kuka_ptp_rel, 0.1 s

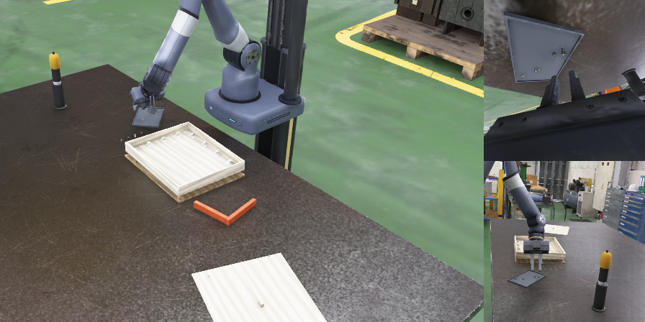R joints 1 40 106 -52 51 -41, 423 -145 52, -6 -61 -79, 99 -16 5, 20. Torso joints 430. Base. Camera 1512 1478 1062, -60 -60 -54, -73 68 5

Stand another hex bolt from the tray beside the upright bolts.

PTP_REL {A1 -2.28, A2 1.24, A3 2.77, A4 -7.10, A5 1.48, A6 4.34}
